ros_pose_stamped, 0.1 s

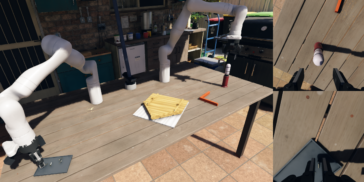R 516 -722 41, -2 5 -100, -93 -36 0, 13. L 451 651 256, 0 0 -100, -87 -50 0, 56. Camera 1196 -535 641, -80 39 -46, 47 88 -7
right_pose: {position: {x: 0.5162, y: -0.7219, z: 0.0407}, orientation: {x: -0.823, y: 0.567, z: 0.022, w: 0.014}}
right_gripper: {position: 0.0130}
left_pose: {position: {x: 0.4509, y: 0.6510, z: 0.2561}, orientation: {x: -0.865, y: 0.502, z: 0.003, w: 0.001}}
left_gripper: {position: 0.0562}

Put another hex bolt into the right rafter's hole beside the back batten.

right_pose: {position: {x: 0.5162, y: -0.7220, z: 0.0387}, orientation: {x: -0.823, y: 0.567, z: 0.022, w: 0.014}}
left_pose: {position: {x: 0.4508, y: 0.6511, z: 0.2561}, orientation: {x: -0.865, y: 0.502, z: 0.003, w: 0.001}}
